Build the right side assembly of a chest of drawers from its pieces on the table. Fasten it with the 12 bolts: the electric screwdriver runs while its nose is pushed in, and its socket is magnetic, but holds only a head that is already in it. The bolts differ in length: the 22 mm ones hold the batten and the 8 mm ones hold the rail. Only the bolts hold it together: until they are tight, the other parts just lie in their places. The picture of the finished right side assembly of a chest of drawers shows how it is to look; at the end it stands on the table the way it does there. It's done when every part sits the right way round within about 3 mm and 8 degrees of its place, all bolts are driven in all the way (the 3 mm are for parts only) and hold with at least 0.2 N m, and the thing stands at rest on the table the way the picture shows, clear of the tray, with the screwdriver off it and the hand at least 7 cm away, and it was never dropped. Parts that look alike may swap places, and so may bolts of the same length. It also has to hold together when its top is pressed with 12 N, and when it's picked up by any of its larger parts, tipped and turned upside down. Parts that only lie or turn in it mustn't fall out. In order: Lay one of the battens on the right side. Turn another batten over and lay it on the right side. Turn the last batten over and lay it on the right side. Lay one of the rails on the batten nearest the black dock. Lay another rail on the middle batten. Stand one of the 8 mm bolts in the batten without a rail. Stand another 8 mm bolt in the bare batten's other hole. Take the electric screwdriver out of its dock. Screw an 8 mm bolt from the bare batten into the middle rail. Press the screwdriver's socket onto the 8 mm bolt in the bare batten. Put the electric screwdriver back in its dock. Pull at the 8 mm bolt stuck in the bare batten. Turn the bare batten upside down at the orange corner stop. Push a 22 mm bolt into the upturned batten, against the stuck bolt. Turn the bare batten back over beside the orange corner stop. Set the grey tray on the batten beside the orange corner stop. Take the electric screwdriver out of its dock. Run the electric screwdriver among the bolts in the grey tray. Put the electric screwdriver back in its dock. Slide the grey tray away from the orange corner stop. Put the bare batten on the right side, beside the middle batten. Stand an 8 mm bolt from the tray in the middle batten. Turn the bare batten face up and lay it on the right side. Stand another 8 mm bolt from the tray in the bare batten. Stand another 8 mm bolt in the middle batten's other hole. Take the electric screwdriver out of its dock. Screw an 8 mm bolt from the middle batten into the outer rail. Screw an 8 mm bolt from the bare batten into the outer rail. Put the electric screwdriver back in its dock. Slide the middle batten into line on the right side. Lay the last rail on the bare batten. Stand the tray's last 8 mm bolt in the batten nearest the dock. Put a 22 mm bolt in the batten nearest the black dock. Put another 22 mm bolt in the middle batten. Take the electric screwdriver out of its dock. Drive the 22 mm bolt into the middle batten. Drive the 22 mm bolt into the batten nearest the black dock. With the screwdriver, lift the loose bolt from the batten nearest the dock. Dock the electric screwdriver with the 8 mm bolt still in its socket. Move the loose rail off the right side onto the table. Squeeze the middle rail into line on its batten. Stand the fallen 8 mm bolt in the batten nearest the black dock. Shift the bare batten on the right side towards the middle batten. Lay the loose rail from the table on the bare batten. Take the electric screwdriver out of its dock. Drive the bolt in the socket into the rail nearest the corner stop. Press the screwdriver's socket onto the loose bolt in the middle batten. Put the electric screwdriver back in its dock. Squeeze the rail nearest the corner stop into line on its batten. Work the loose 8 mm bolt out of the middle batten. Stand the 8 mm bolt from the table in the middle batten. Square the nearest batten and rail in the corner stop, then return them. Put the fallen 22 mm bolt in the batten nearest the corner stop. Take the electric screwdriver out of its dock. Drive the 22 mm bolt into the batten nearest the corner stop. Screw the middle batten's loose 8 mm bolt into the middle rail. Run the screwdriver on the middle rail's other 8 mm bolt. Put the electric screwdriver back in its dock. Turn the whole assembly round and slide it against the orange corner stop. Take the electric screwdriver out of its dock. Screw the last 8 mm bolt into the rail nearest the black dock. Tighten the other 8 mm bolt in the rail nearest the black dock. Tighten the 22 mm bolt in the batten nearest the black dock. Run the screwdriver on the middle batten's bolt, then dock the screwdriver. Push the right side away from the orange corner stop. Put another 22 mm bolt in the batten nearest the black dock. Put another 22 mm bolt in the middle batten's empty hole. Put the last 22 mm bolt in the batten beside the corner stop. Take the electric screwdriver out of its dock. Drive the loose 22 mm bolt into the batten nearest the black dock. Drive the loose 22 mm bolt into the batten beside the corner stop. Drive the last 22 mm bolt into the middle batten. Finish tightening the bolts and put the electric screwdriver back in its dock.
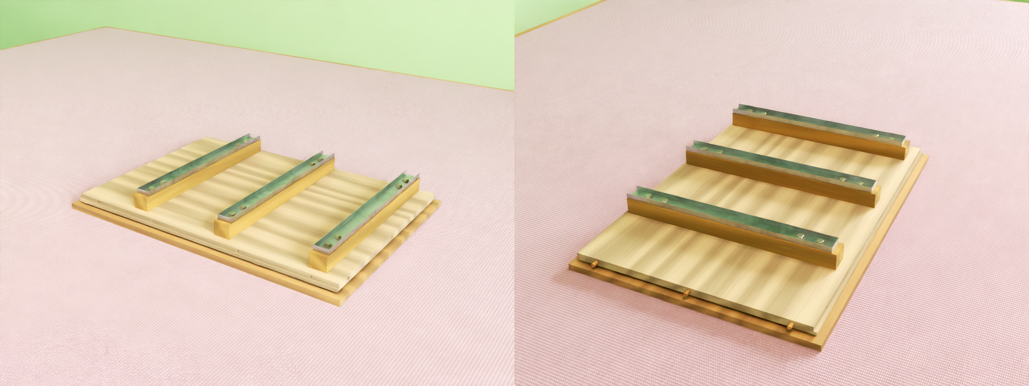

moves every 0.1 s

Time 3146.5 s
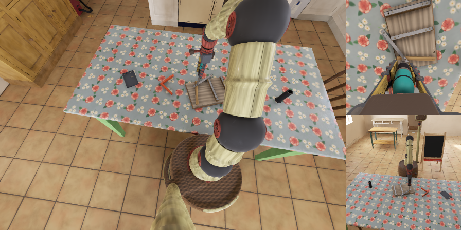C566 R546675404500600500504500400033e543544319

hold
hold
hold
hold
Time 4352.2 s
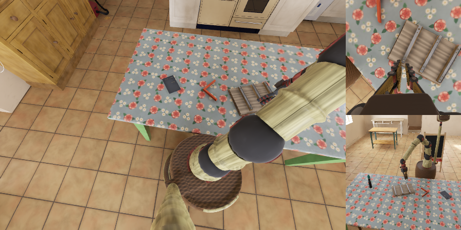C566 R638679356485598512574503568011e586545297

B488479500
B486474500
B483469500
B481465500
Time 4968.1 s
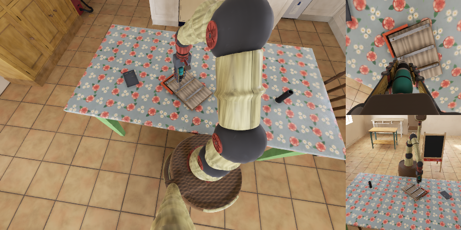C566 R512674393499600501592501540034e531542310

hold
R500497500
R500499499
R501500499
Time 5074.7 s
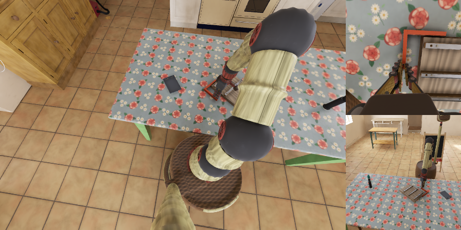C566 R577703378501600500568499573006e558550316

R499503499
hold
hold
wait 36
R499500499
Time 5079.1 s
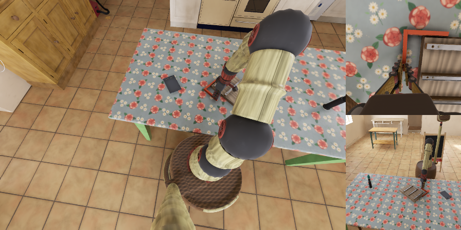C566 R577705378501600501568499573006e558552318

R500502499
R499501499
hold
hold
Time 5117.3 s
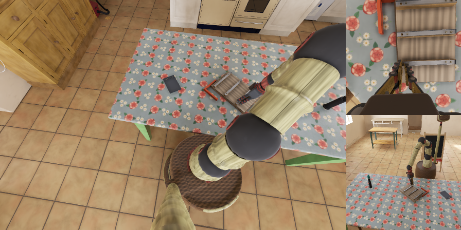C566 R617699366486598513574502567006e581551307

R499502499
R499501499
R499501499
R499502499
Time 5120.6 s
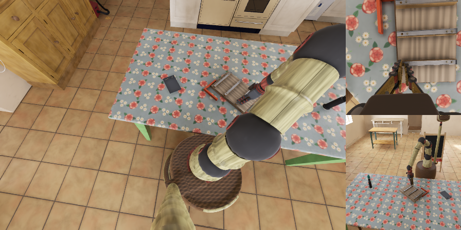C566 R616700366486598513574502567006e581551307

R499498499
hold
hold
hold
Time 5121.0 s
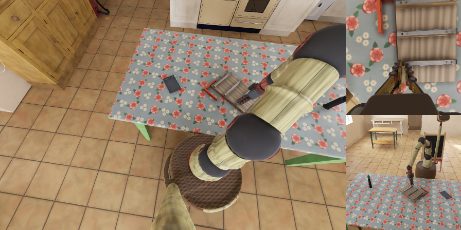C566 R616700366486598513574502567006e581551307

hold
hold
hold
hold
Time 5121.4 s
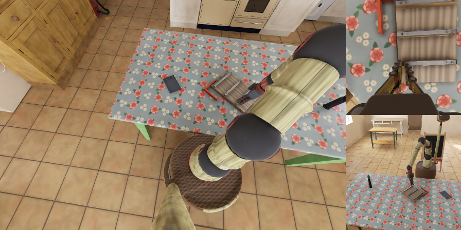C566 R616700366486598513574502567006e581551307

hold
hold
hold
hold
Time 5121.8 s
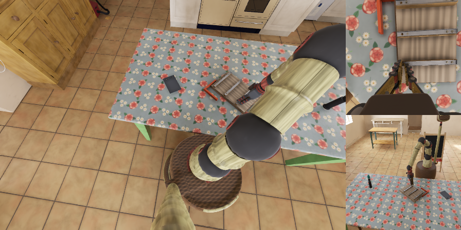C566 R616700366486598513574502567006e581551307

hold
hold
hold
hold
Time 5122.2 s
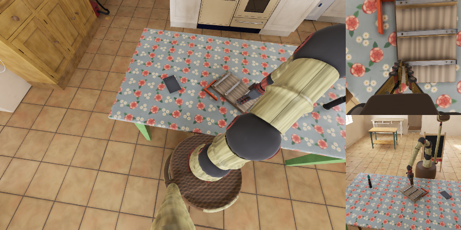C566 R616700366486598513574502567006e581551307

hold
hold
hold
hold
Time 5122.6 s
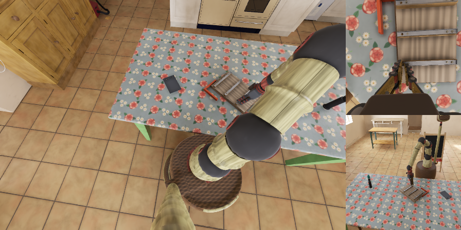C566 R616700366486598513574502567006e581551307

hold
hold
hold
hold
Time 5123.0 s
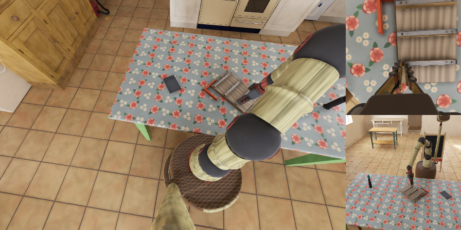C566 R616700366486598513574502567006e581551307

hold
hold
hold
R500499498
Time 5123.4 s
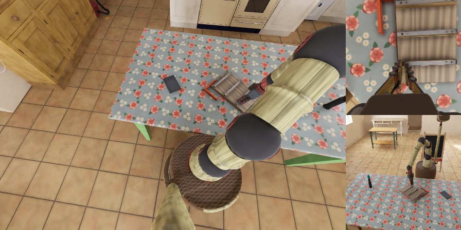C566 R616700366486598513574502567006e581551307

hold
R499500499
R499500499
R499501499
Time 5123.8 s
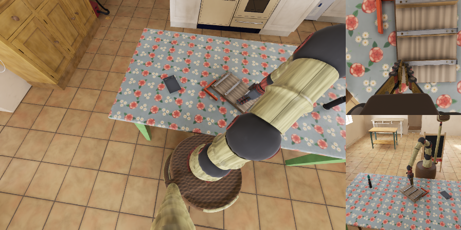C566 R616700365486598513574502567006e581552307

R499501499
R499501499
R499501499
R498501498
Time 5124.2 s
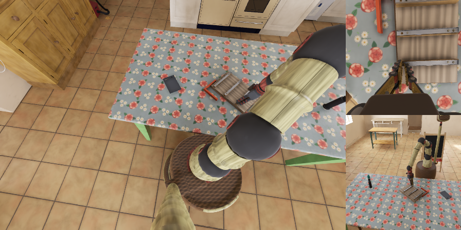C566 R616702366486598513574502567006e581552308

hold
hold
R499498499
hold
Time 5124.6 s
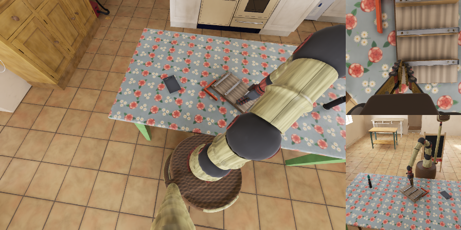C566 R616702365486598513574502567006e581552308

hold
hold
hold
hold
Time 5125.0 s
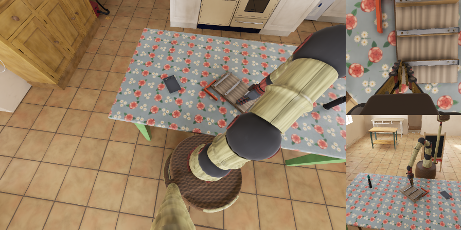C566 R616702365486598513574502567006e581552308

hold
hold
hold
hold
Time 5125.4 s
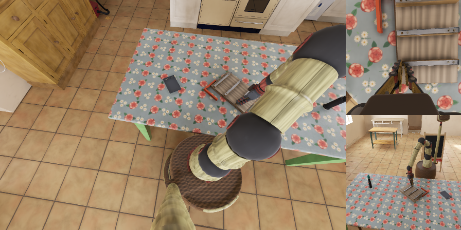C566 R616702365486598513574502567006e581552308

hold
hold
hold
hold
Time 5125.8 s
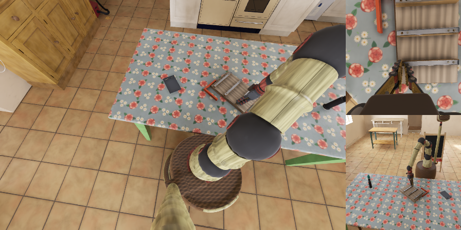C566 R616702365486598513574502567006e581552308

hold
hold
hold
hold
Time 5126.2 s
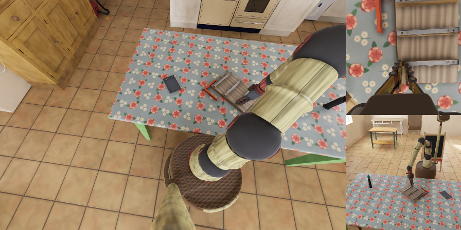C566 R616702365486598513574502567006e581552308

hold
hold
hold
hold
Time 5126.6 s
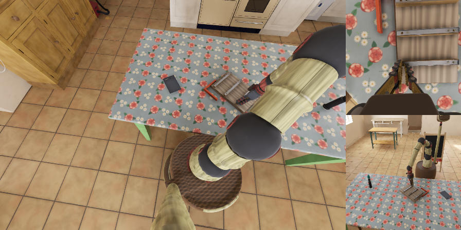C566 R616702365486598513574502567006e581552308

hold
hold
hold
R499498499500500500515
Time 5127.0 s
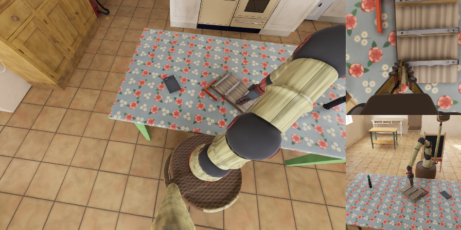C566 R616702365486598513574502567006e581552308

R499498499500500500505
hold
hold
hold
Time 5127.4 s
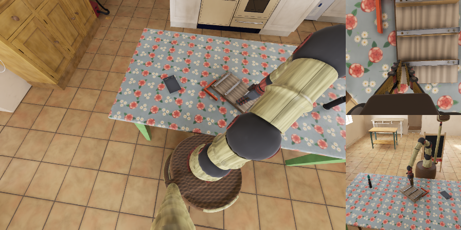C566 R616702365486598513574502567011e581552308

hold
hold
hold
hold
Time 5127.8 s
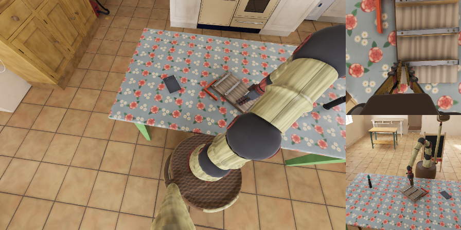C566 R616702365486598513574502567011e581552308

hold
hold
hold
hold
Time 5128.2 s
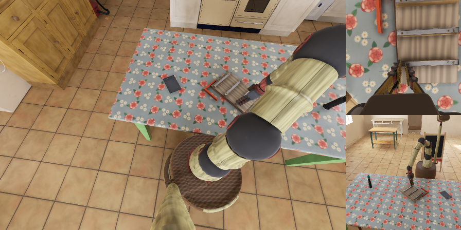C566 R616702365486598513574502567011e582552308

hold
hold
hold
hold
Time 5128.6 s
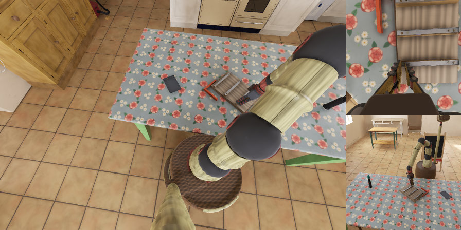C566 R616702365486598513574502567011e582552308

hold
hold
hold
hold
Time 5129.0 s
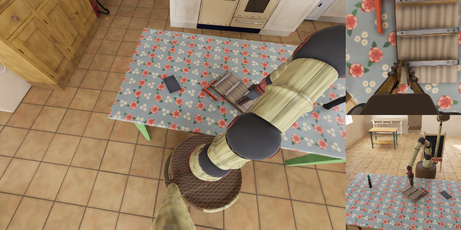C566 R616702365486598513574502567011e581552308

hold
hold
hold
hold
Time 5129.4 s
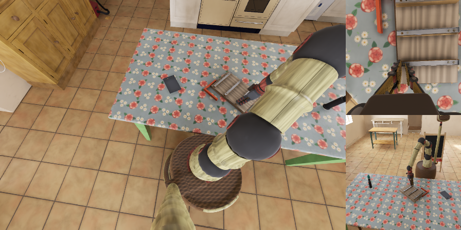C566 R616702365486598513574502567011e582552308

hold
hold
hold
hold
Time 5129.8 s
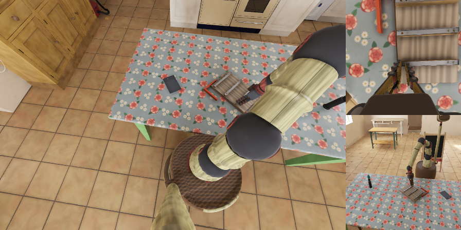C566 R616702365486598513574502567011e582552308

hold
hold
hold
hold
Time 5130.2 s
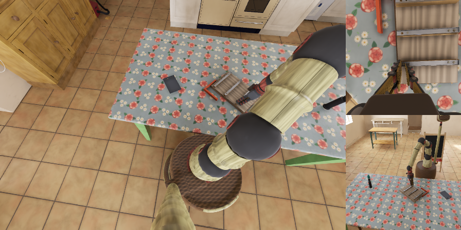C566 R616702365486598513574502567011e582552308

hold
hold
hold
hold
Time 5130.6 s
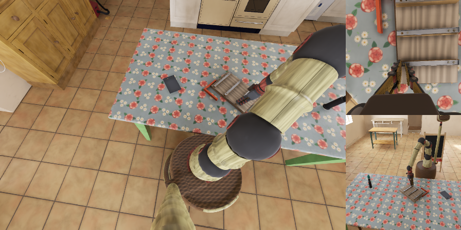C566 R616702365486598513574502567011e582552308

hold
hold
hold
hold
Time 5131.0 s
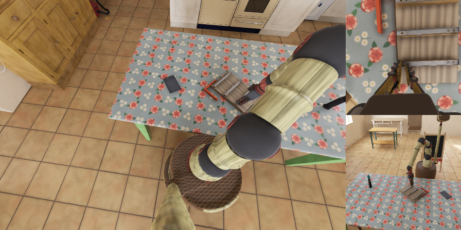C566 R616702365486598513574502567011e582552308

hold
hold
hold
hold
